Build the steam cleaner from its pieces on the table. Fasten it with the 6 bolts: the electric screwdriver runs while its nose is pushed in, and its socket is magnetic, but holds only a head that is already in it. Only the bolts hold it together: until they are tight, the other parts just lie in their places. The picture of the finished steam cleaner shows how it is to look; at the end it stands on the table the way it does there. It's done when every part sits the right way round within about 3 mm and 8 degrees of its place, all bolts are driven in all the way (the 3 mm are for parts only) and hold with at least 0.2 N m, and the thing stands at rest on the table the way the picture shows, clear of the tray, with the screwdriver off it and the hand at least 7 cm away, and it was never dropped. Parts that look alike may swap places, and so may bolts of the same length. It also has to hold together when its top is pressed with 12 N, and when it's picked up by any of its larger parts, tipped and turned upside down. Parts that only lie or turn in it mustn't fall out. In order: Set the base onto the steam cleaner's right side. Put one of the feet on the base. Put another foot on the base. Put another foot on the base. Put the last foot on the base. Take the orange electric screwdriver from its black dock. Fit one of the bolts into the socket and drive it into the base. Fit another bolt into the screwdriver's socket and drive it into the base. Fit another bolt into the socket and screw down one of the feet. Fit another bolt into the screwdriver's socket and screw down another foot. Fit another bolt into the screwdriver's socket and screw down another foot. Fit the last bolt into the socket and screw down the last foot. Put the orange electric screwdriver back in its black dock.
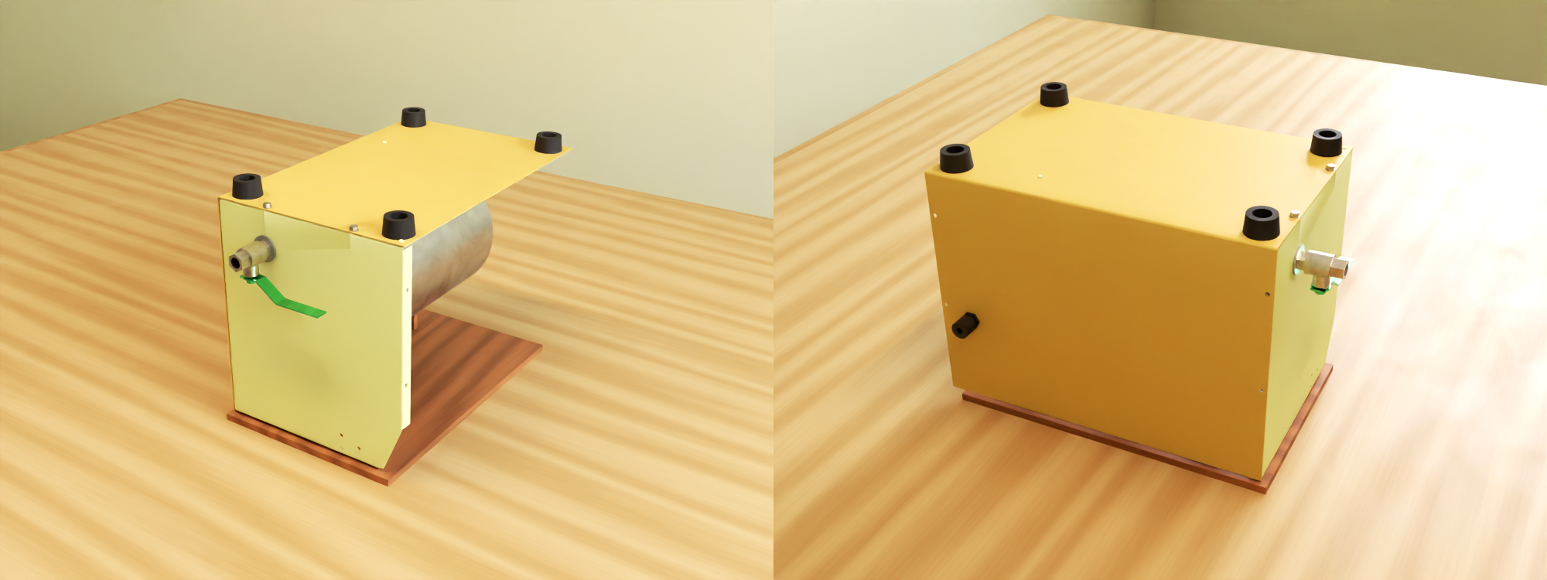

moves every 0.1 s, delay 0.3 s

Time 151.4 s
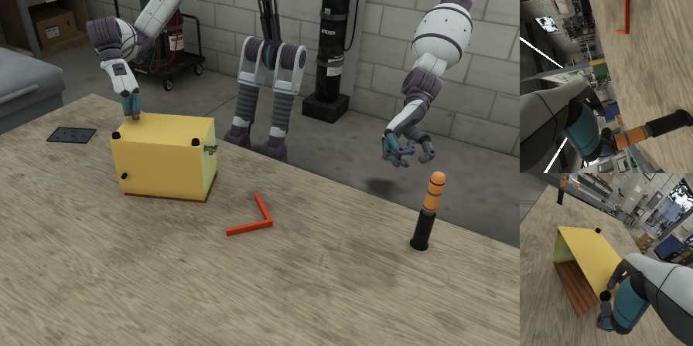C536 R405661558500600500541500409016t524532633i526583635m509554591e382651683 L598654481526539412596500528016t524467633i525416635m508446593e652566618

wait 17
R500499500t500498500i500502500
R500490501t500497500i500503500
R499481505
R493483520500501499500
R486492537500502499500
R482498546500503500500
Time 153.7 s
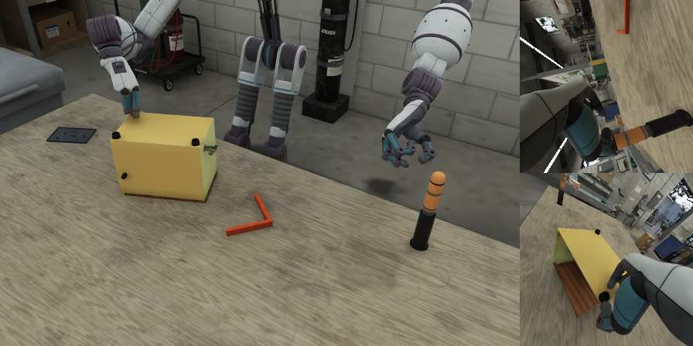C536 R405659558500600500541500409019t524531633i526586635m509554592e382651683 L598654481526539412596500528016t524467633i525416635m508446593e652566618

R481499548500503500500
R481500548501503500500
R482500547501503499500
R483502546501502499500e492501547
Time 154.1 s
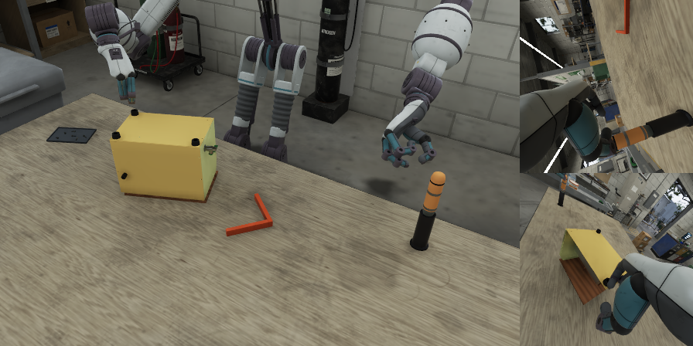C536 R399655574500600499537499407020t524530633i526586635m509554592e377652694 L597654481526539412596500528016t524467633i525416635m508446593e652566618

R483505546501502500500
R484512543501503500500
R485519539501503500500
R488528534501502500500
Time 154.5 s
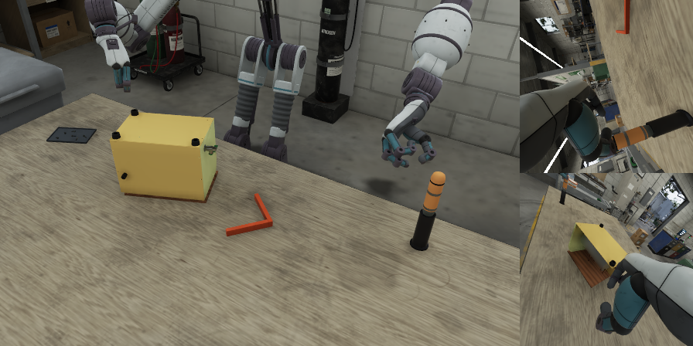C536 R392655594501600499534499406020t524530633i526586635m509554592e372652715 L598654481526539412596500528016t524467633i525416635m508446593e652566618

R491534530501502500500
R491540527501503500500e512506542
R491543526500503500500
R491545525500503500500
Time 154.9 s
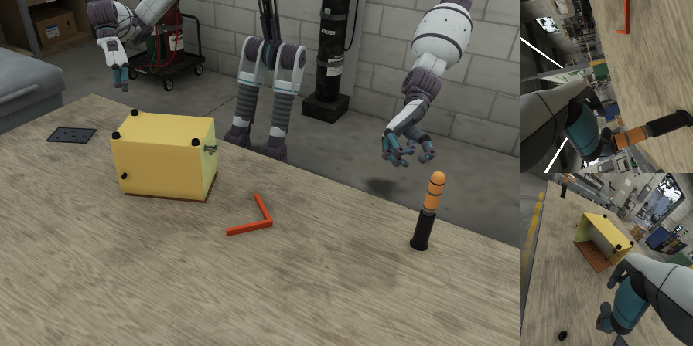C536 R386665611500600500530500405020t524530633i526586635m509554592e371652737 L598654481526539412596500528016t524467633i525416635m508446593e652565618

R491544522500503500500
R493536518500502500500
R495525513
R497512507500501501500
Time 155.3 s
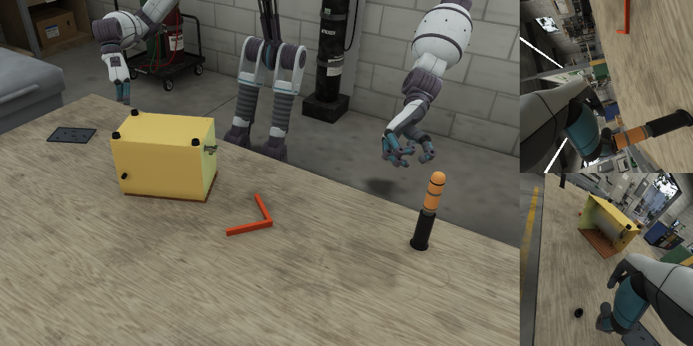C536 R382683622501600500526500403020t524530633i526586635m509554592e377654754 L598654481526539412596500528016t524467633i525416635m508446593e652566618

hold
hold
R500501500
hold
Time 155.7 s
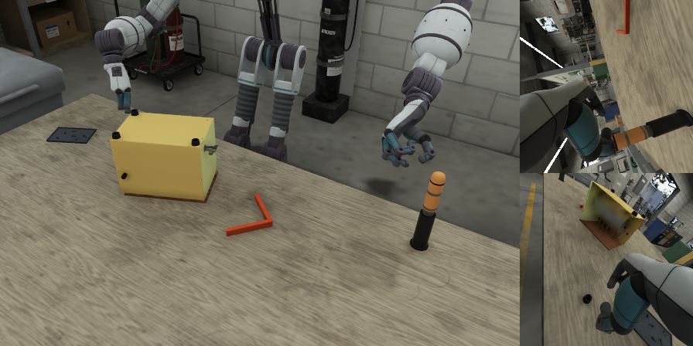C536 R380692627501600500524499403020t524530633i526586635m509554592e381654762 L598654481526539412596500528016t524467633i525416635m508446593e652566618

hold
hold
hold
hold
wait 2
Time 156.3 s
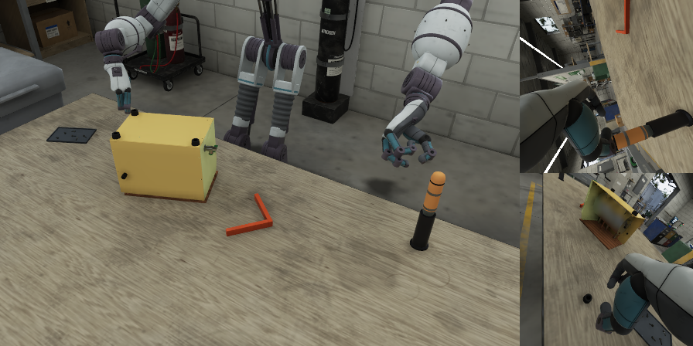C536 R380693627500600500524500403020t524530633i526586635m509554592e381654762 L598654481526539412596500528016t524467633i525416635m508446593e652566618

hold
R502504500
R505511501e507506501
R509519502
R511524501
R511524500
R510522500
R507518500
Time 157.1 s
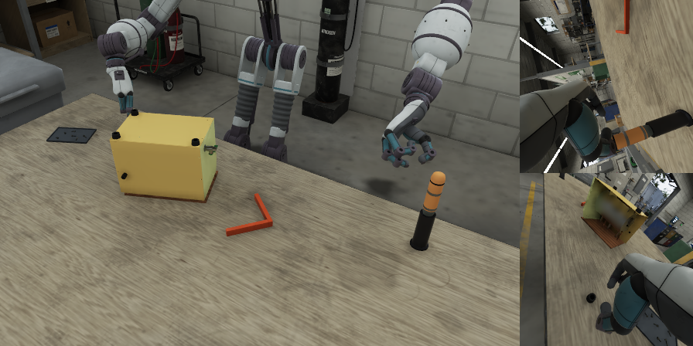C536 R382697627501600500524500403020t524530633i526586635m509554592e383656763 L598655481526539412596500528016t524467633i525416635m508446593e652566618

R502514500
R500509500
R499506500
R499504500
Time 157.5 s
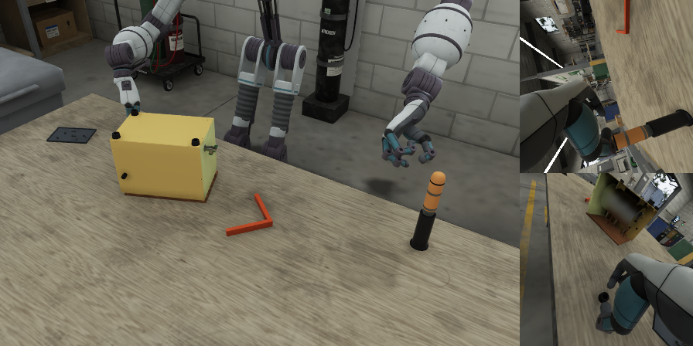C536 R386707627500600500524500403020t524530633i526586635m509554592e387659763 L598654481526539412596500528016t524467633i525416635m508446593e652566618

hold
hold
Rt500502500i500497500
Rt500506500i500494500
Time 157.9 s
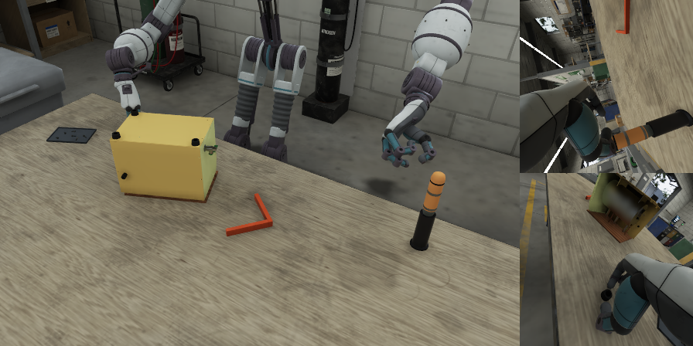C536 R386710627500600500524500403020t524530633i526586635m509554592e388660764 L598654481526539412596500528016t524467633i525416635m508446593e652566618

Rt500509500i501491500
Rt500510500i501490500
Rt500507500i501495500
Rt500498500i500500499
Rt500495499i500498499
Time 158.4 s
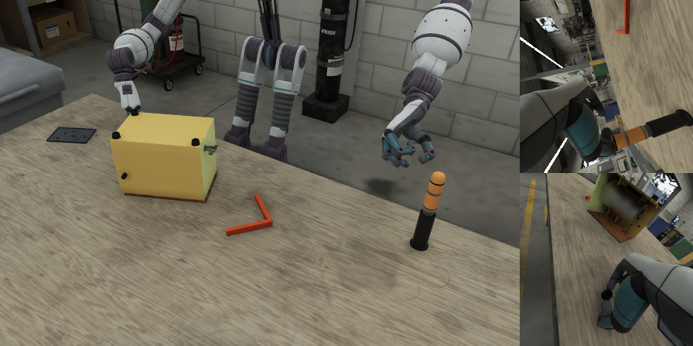C536 R386710627500600500524500403011t524535633i526580635m509554592e388660764 L598654481526539412596500528016t524467633i525416635m508446593e652566618

Rt501497498i501496498m500500496
Rt501501498i501495498
Rt500502499m500500496
Rt500504499i501495499m500500496
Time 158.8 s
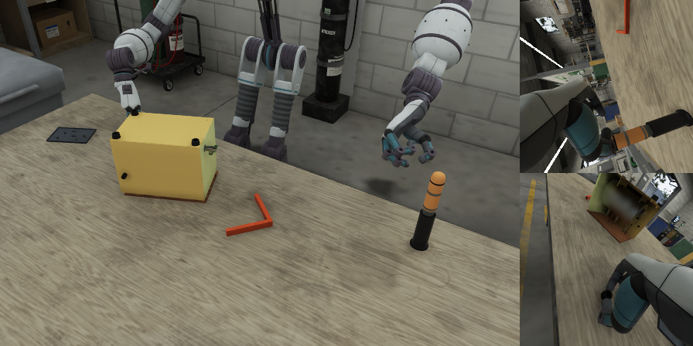C536 R386710627500600500524500403008t524537633i526577635m509554592e388660764 L598654481526539412596500528016t524467633i525416635m508446593e652566618

Rt500504499m500500496
Rt500504499m500500496
Rt500505499i501494498m500500496
Rm500500496
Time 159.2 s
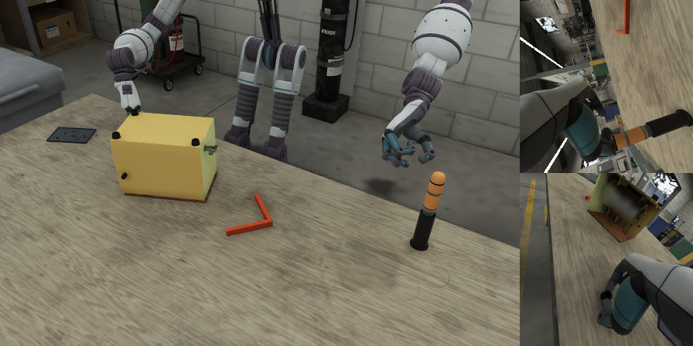C536 R386710627500600500524500403007t525537632i527574634m509554587e388660764 L598654481526539412596500528016t524467633i525416635m508446593e652566618

Rm500500497
Rm500501497
hold
Rm500501499
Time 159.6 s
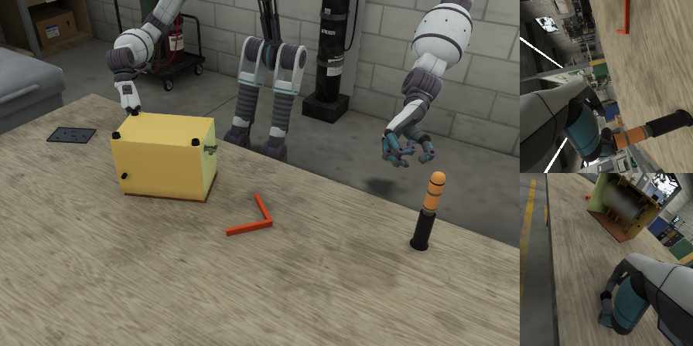C536 R386710627500600500524500403006t524537633i527573635m509554582e388660764 L598654481526539412596500528016t524467633i525416635m508446593e652566618

hold
R500499500
R500495501
R500488500
R502477498500499500500e495497496
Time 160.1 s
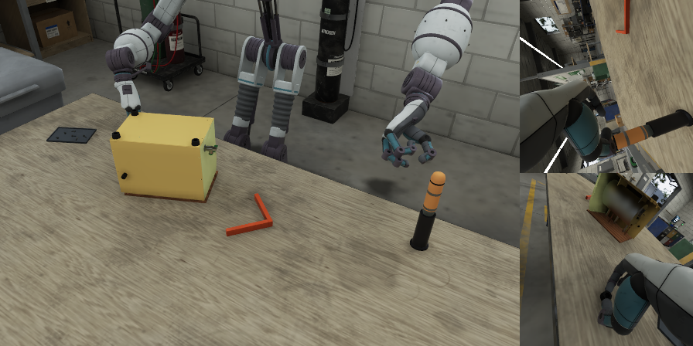C536 R386710627500600500524500403007t524537633i528573635m509556579e388660764 L598654481526539412596500528016t524467633i525416635m508446593e652566618

R506467494500497499500
R510459490500496500500
R512456488501495500500
R513453486501495499500
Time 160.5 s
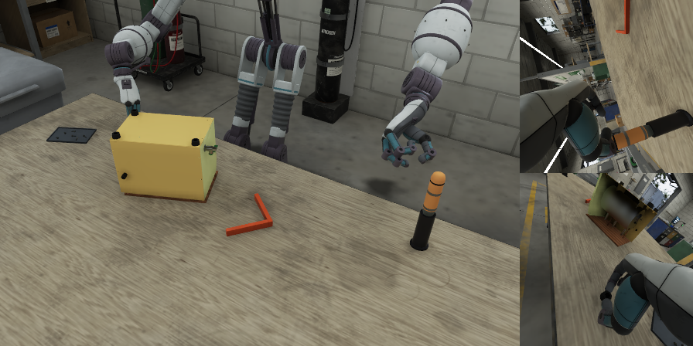C536 R387703626500600500525499403007t524537633i528573635m509556579e387659763 L597654481526539412596500528016t524467633i525416635m508446593e652566618

R514452485500495499500t501505498e486497472
R515453486500494500500
R515455486501494500500
R515456485501495499500
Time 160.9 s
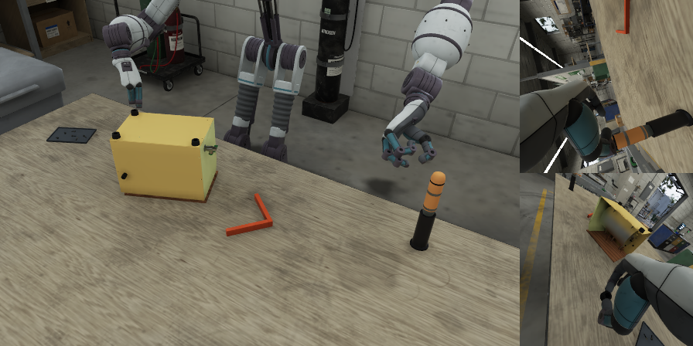C536 R392683621501600500532500405007t524537633i528573635m509556579e380656755 L598654481526539412596500528016t524467633i525416635m508446593e652566618

R516458484500495499500
R518463482500495499500e494498460
R520469478500494500500
R524478474500494500500
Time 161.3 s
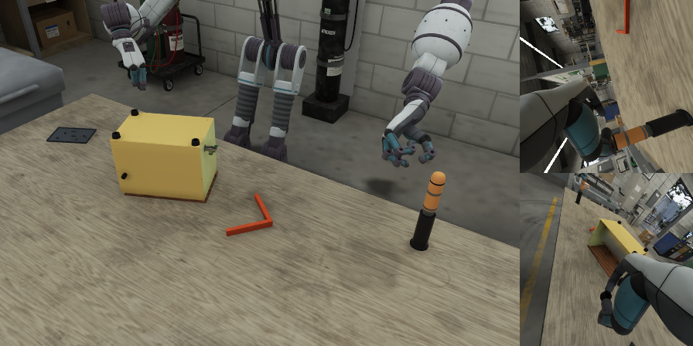C536 R399664615500600500539500408007t524537633i528573635m509556579e374654742 L598654481526539412596500528016t524467633i525416635m508446593e652566618

R529486470500495499500
R532493466500495499500
R534496464500495500500e516506451
R535499463500495500500
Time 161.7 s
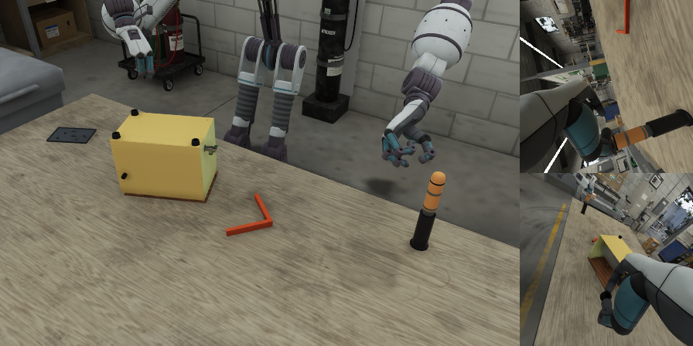C536 R408652605500600500547500412007t524537633i528573635m509556579e372653724 L598654481526539412596500528016t524467633i525416635m508446593e652566618

R536500463500494500500
R535500464499494500500
R535499465499495500500
R537500465499495500500
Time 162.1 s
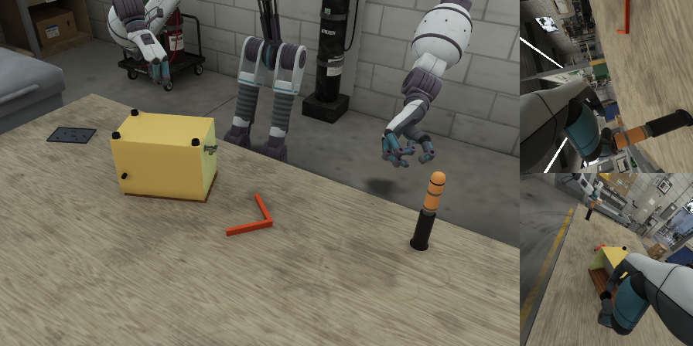C536 R423651589501600501554501416007t524537633i528573635m509556579e378655702 L598655481526539412596500528016t524467633i525416635m508446593e652566618

R537500464499495500500
R537500464499495499500
R537499464499495499500e526496463
R536500464499495500500t501505498
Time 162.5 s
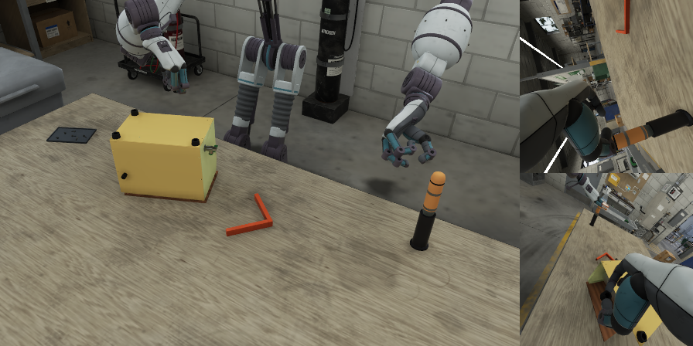C536 R440650571500600501561501421007t524537633i528573635m509556579e388654679 L598654481526539412596500528016t524467633i525416635m508446593e652566618

R534500465499495500500e510482466
R528500472499496500500e495475473
R518500480499497500500t501505499e491477482
R509501490
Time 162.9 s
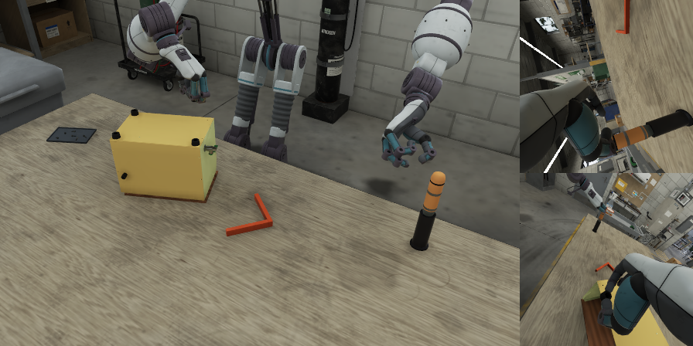C536 R454650557500600501567501425007t525537633i528573635m509556579e396651666 L598655481526539412596500528016t524467633i525416635m508446593e652566618

hold
hold
R499500501499500499500
hold
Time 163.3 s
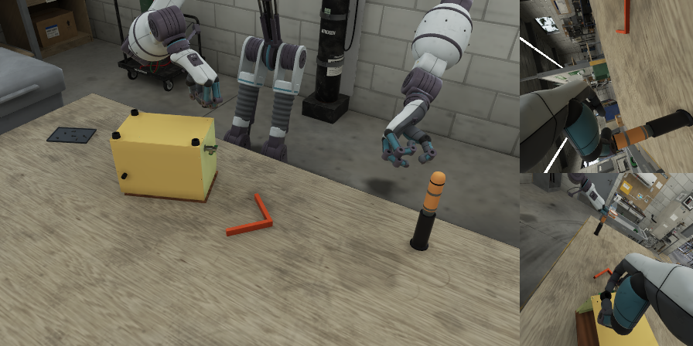C536 R461650550500600501570501428007t525537633i528573635m509556579e394642656 L597654481526539412596500528016t524467633i525416635m508446593e652565618

hold
hold
hold
R500500500
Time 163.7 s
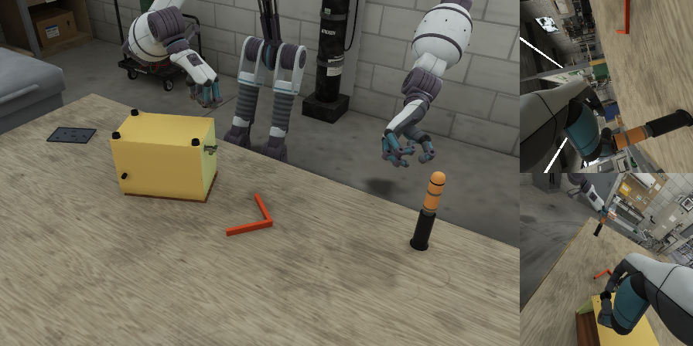C536 R461650550501600500570500428007t525537633i528573635m509556579e394643657 L598654481526539412596500528016t524467633i525416635m508446593e652566618

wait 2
R500504499
R500509498
R501515498
R501519497
R501518497
R500513498
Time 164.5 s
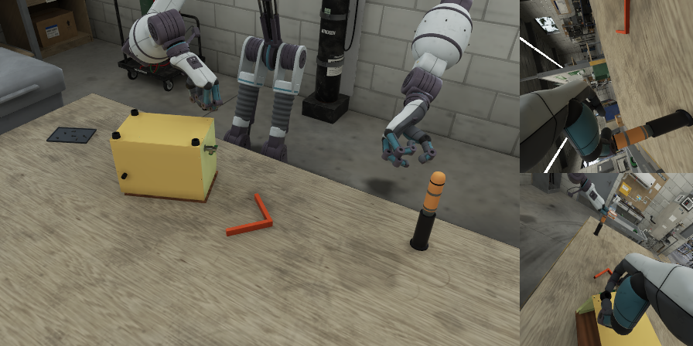C536 R461653549501600500569500428007t525537633i528573635m509556579e395644658 L598654481526539412596500528016t524467633i525416635m508446593e652566618

R500509499
R500506500
R501503500t502505498
hold
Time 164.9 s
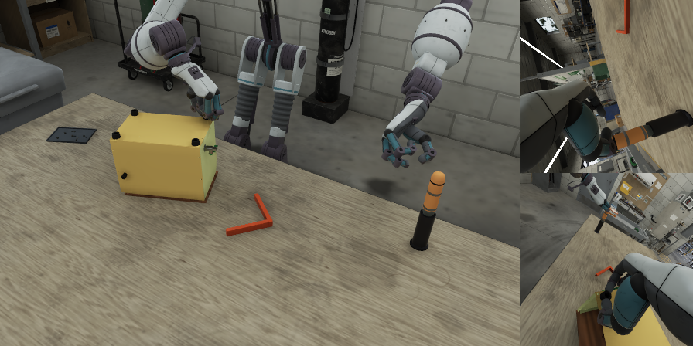C536 R461660548501600501569500428007t525537633i528573635m509556579e396646659 L598654481526539412596500528016t524467633i525416635m508446593e652566618

Rt500503499i500497499
Rt499500500i500500501
Rt499499500i500501500
hold
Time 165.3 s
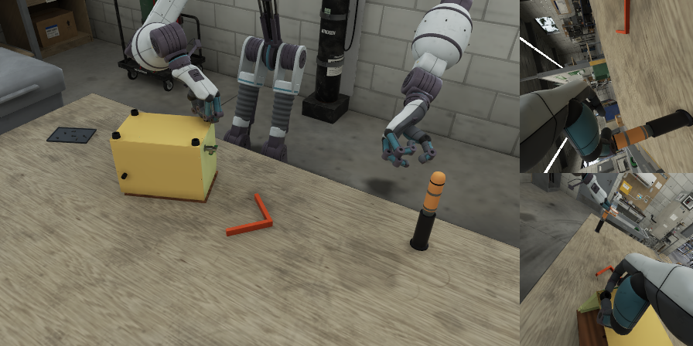C536 R462661548501600500569500428007t526537633i528573635m509556579e396647660 L598654481526539412596500528016t524467633i525416635m508446593e652565618

Rt500499500i500501499
Rt500498500i500501499
Rt500494501i499506500m500500501
Rt500494500i499509500m500499507
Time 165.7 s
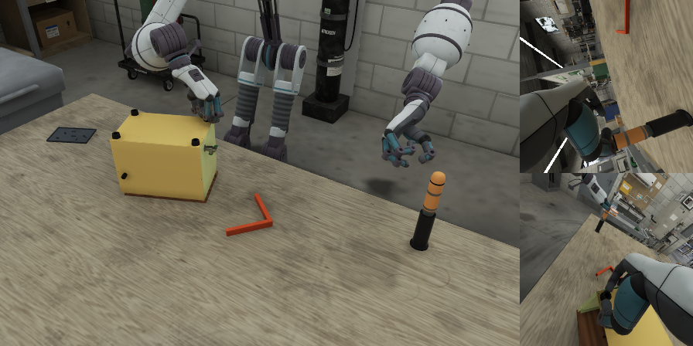C536 R462661548501600500569500428009t525536633i527575636m509556579e396647660 L598654481526539412596500528016t524467633i525416635m508446593e652566618

Rt500497500i499507500m500500507
Rt499501500m500500507
Rt499503500m500500507
Rm500499506
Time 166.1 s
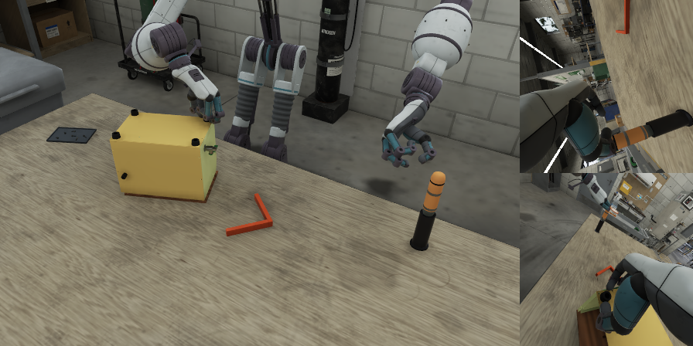C536 R462661548501600500569500428018t525530634i526582635m509555583e396647660 L598654481526539412596500528016t524467633i525416635m508446593e652566618

hold
Rm500500502
hold
Ri499500500
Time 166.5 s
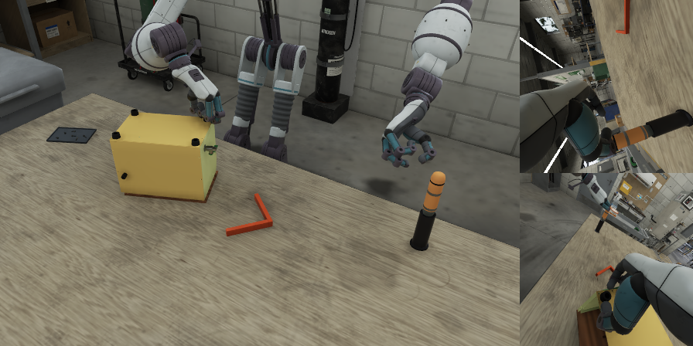C536 R462661548501600500569500428016t524532634i526584635m509554592e396647660 L598654481526539412596500528016t524467633i525416635m508446593e652566618

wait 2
R499498500t500502500i500498500
R498489501t500505500i500495500
R493481503500501500500
R478485509500503500500i500495500
R462494515500505500500i500495500
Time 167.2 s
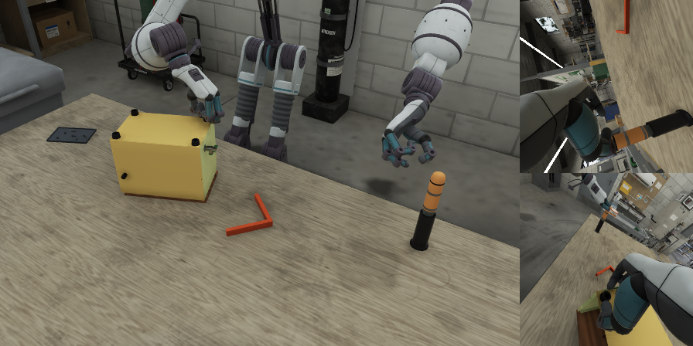C536 R461660548501600500569500428015t524533634i526583635m509554593e396646660 L598655481526539412596500528016t524467633i525416635m508446593e652566618

R453498518500505500500t500501500
R452499519500505500500t500502500i500498500
R453500520501506500500t500503500
R454500520501506500500t500500499i500498499
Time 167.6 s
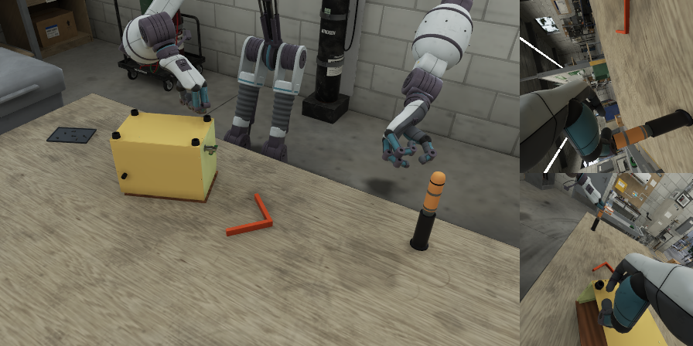C536 R450655553500600500566500425007t524538634i526576636m509554593e390645664 L598655481526539412596500528016t524467633i525416635m508446593e652566618

R453500519500505500500t501502498i501496498m500500497
R452499518500505500500t501504498i501495498m500499496
R452500519501506500500m500499496
R453500519501506500500t499500501i499503501m500500503
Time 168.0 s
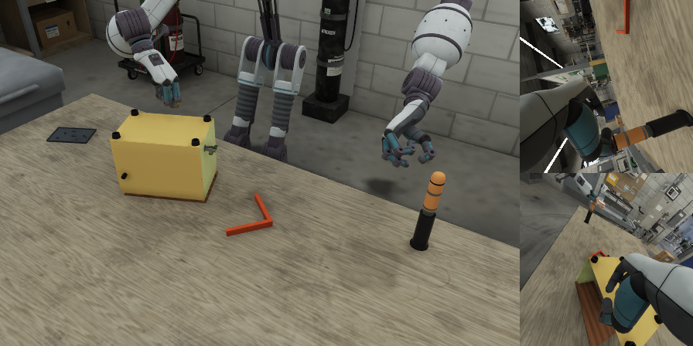C536 R430655562501600500559499419004t524540633i527574635m509554593e379645677 L598654481526539412596500528016t524467633i525416635m508446593e652566618

R452501519500505500500
R452502520500505500500m500500503
R451502521501506500500m499500501
R451500520501506501500
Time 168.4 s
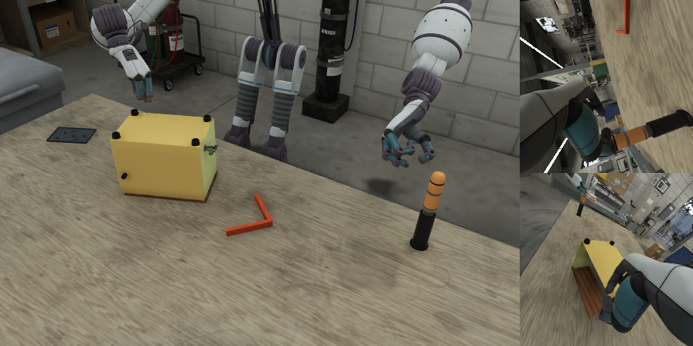C536 R409654570501600500552499415000t524542632i527572634m509554591e370644690 L597654481526539412596500528016t524467633i525416635m508446593e652566618

R451499519500506501500
R452499518500506500500
R453501518501505500500
R453502518501505500500
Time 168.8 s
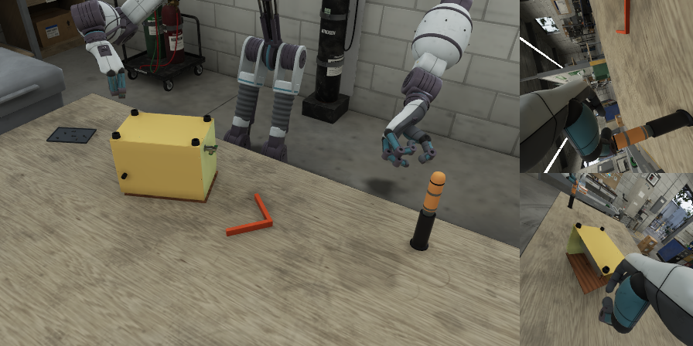C536 R388655579501600500545500411002t524541633i527574635m508554593e363640704 L598654481526539412596500528016t524467633i525416635m508446593e652565618

R453501518500506500500
R453500519500506501500
R453500520500506501500
R454501519500505500500
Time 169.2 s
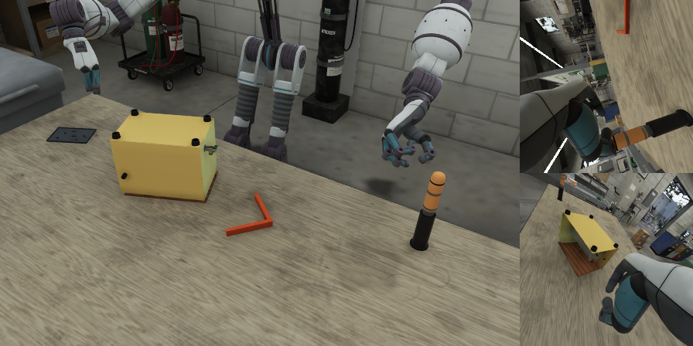C536 R367655587501600500537500407002t524541633i527574635m508554593e358636715 L598654481526539412596500528016t524467633i525416635m508446593e652566618

R457506517500505500500
R460514515500506500500
R464522514500506500500
R466529515500506501500
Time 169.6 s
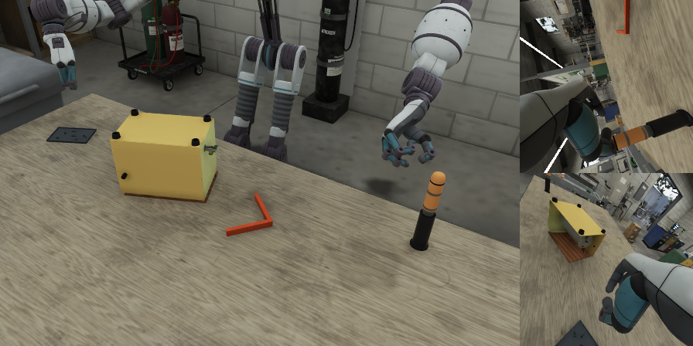C536 R347655596501600500529499404002t524541633i527574635m508554593e354632725 L598654481526539412596500528016t524467633i525416635m508446593e652565618

R469536513500506501500
R471541511500505501500
R472543509500505501500
R474541509500505501500
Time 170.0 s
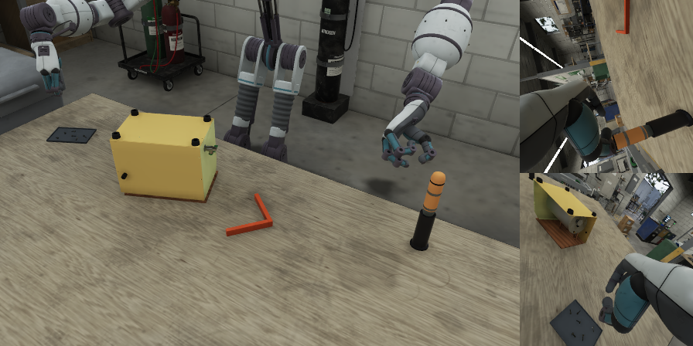C536 R332666602501600500521499402002t524541633i527574635m508554593e354632732 L598655481526539412596500528016t524467633i525416635m508446593e652566618

R480532508500504501500
R487521506500503501500
R494510503
hold
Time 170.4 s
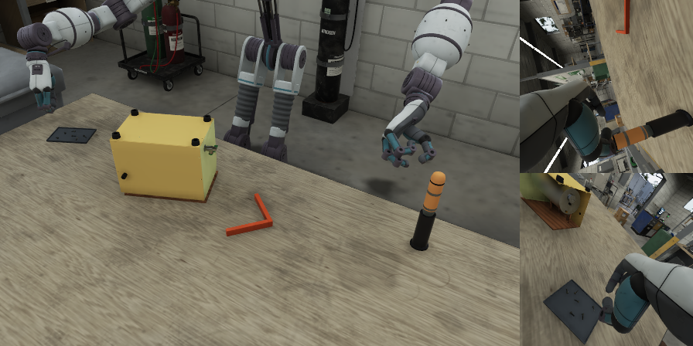C536 R320684606501600500513500401002t524541633i527574635m508554593e357635734 L598654481526539412596500528016t524467633i525416635m508446593e652566618

hold
hold
hold
hold
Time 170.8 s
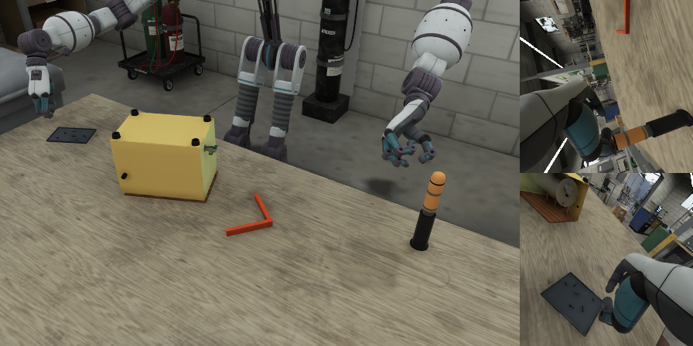C536 R318688608501600500512500401002t524541633i527574635m508554593e358637735 L598654481526539412596500528016t524467633i525416635m508446593e652565618

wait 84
Lt502499501
Lt522489504i501496499m500498507
Lt548468498i503490497m499489522
Lt556447483i505488496m498474533
Lt538434465i504491496m499460532
